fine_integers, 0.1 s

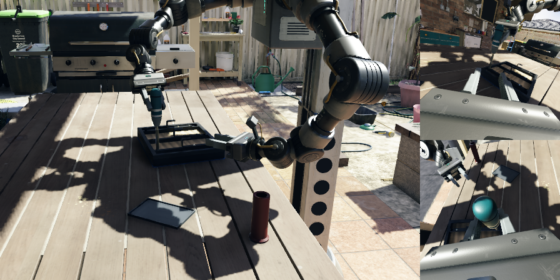R 492 174 195, -31 70 -64, 92 40 0, 36. L 313 323 131, 81 -58 -2, -58 -81 1, 40. Base. Camera 407 1458 543, -7 -94 -34, -100 7 2
49159,17409,19450,-12801,-19566,-5950,3600,31290,32300,13093,18876,-5988,18449,4050,0,0,0

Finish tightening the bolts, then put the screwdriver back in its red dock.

49133,17399,19729,-12778,-19582,-6007,2648,31227,32285,13124,18866,-6003,18462,4050,-1,9,-1
